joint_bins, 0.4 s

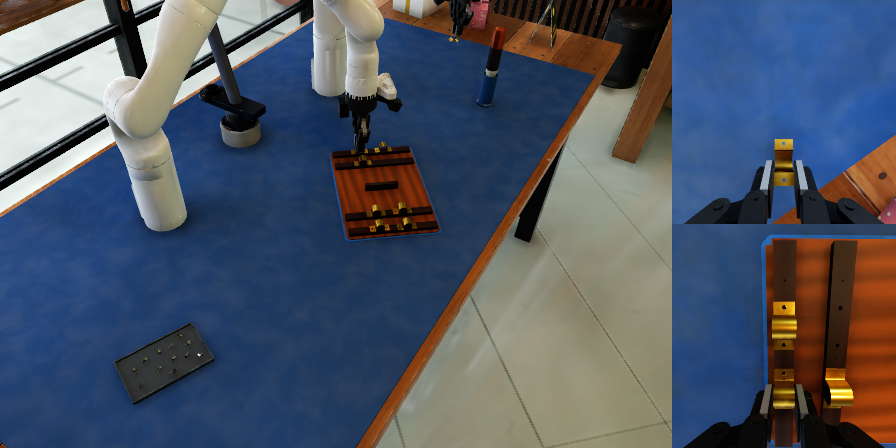R joints 72 44 18 96 -18 42 -4, 301 101 804, 0 0 -100, 65 -76 0, 18. L joints -40 44 40 100 -36 50 47, 257 763 832, 0 0 -100, -76 65 0, 17. Camera 875 -877 1617, -40 60 -70, 83 55 0

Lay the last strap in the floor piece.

128 128 128 128 128 128 128 98 132 121 125 132 135 147 129 37
